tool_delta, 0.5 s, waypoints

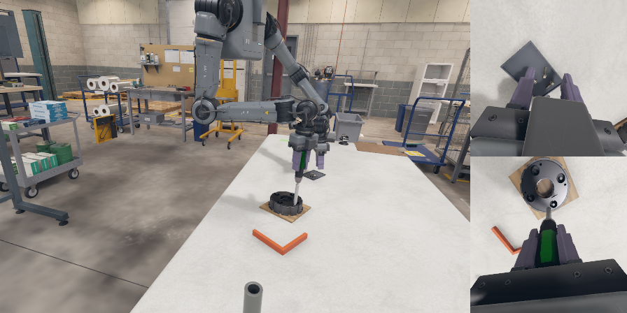R 249 344 869, 0 100 0, 89 0 46, 28. L 458 483 1237, 11 99 -12, -13 -10 -99, 44. Base. Camera 549, 1 34 94, 100 -4 0

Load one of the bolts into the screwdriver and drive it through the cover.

R500500506500499500472 L500500500 B500500500
